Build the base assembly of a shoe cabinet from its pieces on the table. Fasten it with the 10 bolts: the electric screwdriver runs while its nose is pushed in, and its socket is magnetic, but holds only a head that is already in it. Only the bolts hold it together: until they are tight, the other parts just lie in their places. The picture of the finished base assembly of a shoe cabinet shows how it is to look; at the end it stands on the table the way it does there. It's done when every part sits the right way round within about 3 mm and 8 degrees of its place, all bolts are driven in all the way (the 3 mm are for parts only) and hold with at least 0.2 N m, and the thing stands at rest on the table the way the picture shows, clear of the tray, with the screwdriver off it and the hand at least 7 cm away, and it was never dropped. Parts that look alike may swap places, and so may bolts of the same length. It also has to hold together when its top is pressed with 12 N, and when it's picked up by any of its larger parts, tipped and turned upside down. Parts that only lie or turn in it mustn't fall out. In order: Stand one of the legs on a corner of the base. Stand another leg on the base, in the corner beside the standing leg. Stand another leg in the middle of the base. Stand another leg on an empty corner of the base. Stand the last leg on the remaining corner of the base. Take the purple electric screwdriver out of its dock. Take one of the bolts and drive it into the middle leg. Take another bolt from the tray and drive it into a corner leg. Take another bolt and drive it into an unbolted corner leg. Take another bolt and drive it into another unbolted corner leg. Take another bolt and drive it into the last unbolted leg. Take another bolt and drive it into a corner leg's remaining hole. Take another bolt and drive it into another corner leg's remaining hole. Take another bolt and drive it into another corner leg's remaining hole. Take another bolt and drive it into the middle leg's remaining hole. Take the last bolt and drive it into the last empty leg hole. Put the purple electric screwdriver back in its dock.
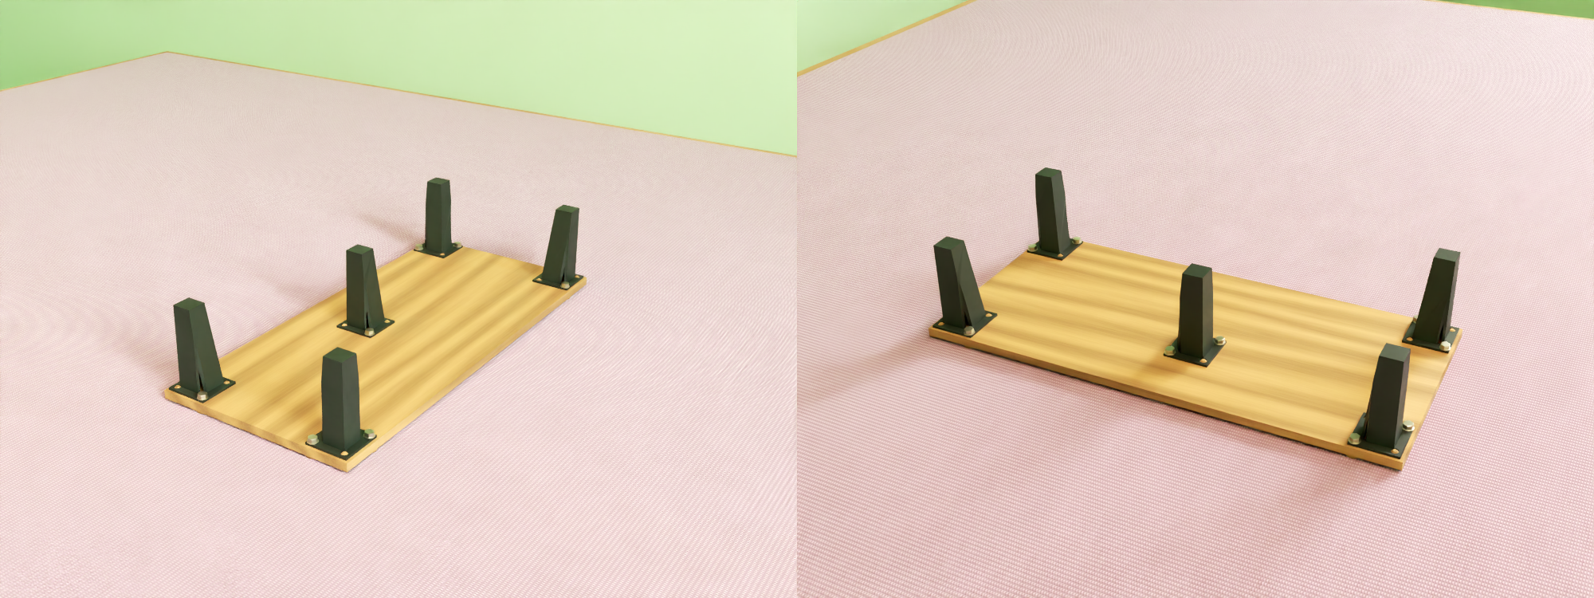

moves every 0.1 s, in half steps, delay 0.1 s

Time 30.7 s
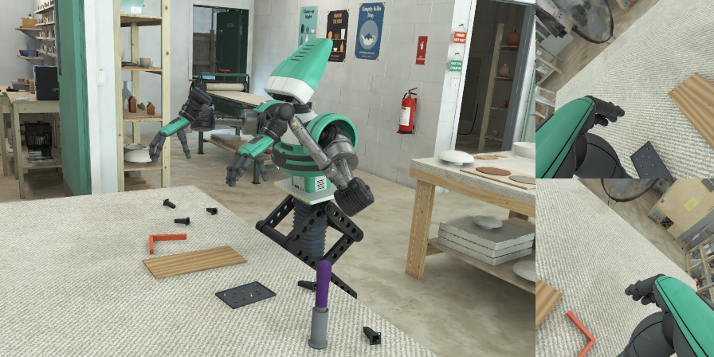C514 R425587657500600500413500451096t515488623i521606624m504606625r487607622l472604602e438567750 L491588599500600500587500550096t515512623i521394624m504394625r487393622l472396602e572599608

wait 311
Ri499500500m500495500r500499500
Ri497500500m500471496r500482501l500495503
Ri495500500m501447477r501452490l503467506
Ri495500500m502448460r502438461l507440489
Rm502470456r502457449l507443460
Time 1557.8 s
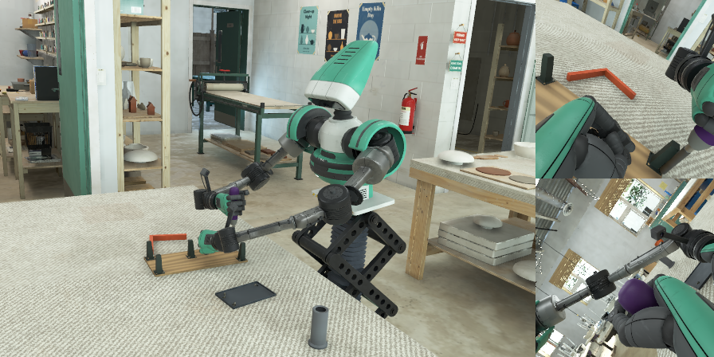C514 R494619655599488498497491400000t535563603i519535571m505536568r491533563l478532560e495623748 L467653637525550583596499472000t521456581i517453624m506457574r490460566l478461560e557604599

R500498498
hold
R502496498
R504496500i502510483
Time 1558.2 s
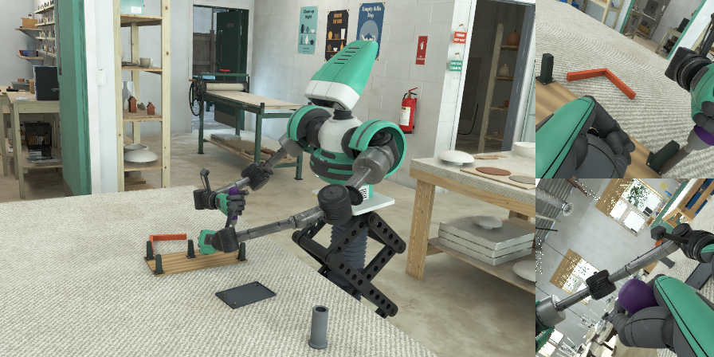C514 R494619654599488498497491400000t535563603i519535571m505536568r491533563l478532560e494623748 L467653637525550583596499472000t521456581i517453624m506457574r490460566l478461560e557604599

R504498502
Rl500511490
R498500502
R496500500
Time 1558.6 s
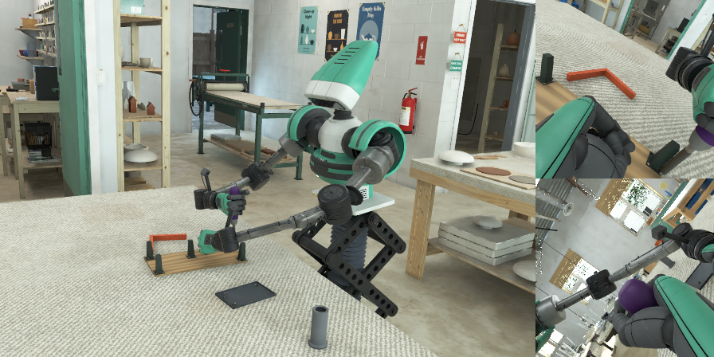C514 R494618655599488498497491400000t535563603i520535571m505536568r491533563l478532560e495623748 L467653637525550583596499472000t521456581i517453624m506457574r490460566l478461560e557604600

R498500498l499510489
hold
hold
R504498502
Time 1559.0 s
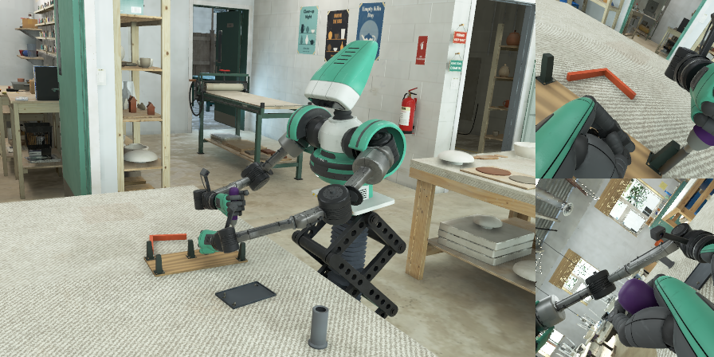C514 R494619654599488498497492400000t535563603i520535571m505536568r491533563l478532560e494623748 L467653637525550583596499472000t521456581i517453624m506457574r490460566l478461560e557604600

hold
hold
R498500500
hold
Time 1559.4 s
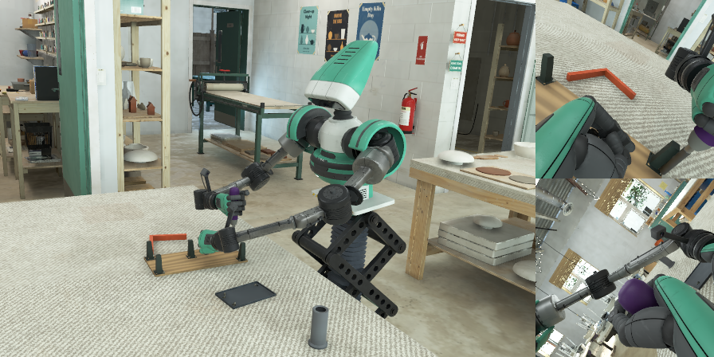C514 R494619654599488498497492400000t535563603i520535571m505536568r491533563l478532560e495624748 L467653637525550583596499472000t521456581i517453624m506457574r490460566l478461560e557604599

hold
Ri502510484
R500498500
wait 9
Rl500510489
R502500500
hold
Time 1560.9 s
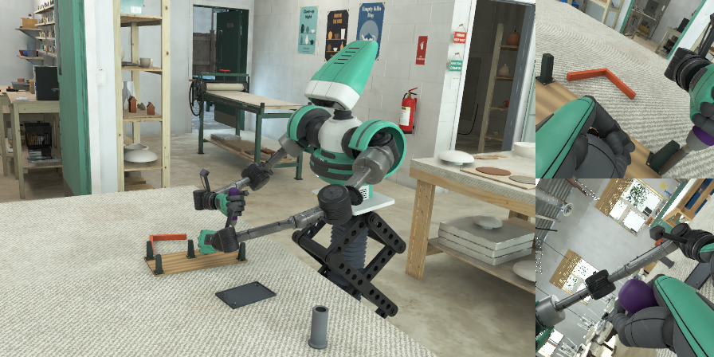C514 R494619654599488498497492400000t535563603i520535571m505536568r491533563l478532560e495624748 L467653637525550583596499472000t521456581i517453624m506457574r490460566l478461560e557604599

hold
hold
hold
hold
Rr499511492
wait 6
R500498500
R500500496502500502500
R500504492506500502500
R500508490506500500500
